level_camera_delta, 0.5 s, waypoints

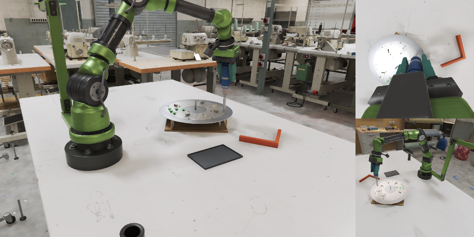R 197 205 1011, 18 96 22, 77 0 -64, 37. Camera 401, 0 35 94, 100 -1 0

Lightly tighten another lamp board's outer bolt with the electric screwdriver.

R500501499499500501464
